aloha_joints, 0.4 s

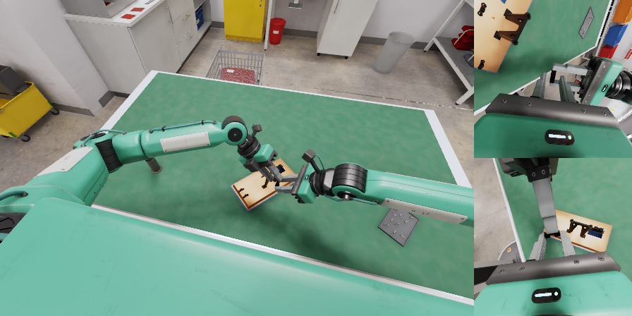R joints 68 50 -101 124 -124 32 8, 447 -55 198, 18 68 -71, 97 -26 -1, 31. L joints 51 33 -72 109 87 -60 47, 458 -28 215, -18 -68 -71, -19 -68 71, 27. Torso joints 751. Base. Camera 126 16 771, 56 13 -82, 23 -97 0
[0.895, 0.580, -1.253, 1.900, 1.524, -1.040, 0.819, 0.24, 1.191, 0.869, -1.761, 2.168, -2.156, 0.558, 0.141, 0.28, 0.751, 0.000, 0.000, 0.000]

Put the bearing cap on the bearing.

[0.873, 0.563, -1.262, 1.890, 1.501, -1.014, 0.811, 0.21, 1.191, 0.869, -1.761, 2.168, -2.156, 0.558, 0.141, 0.19, 0.751, 0.000, 0.000, 0.000]
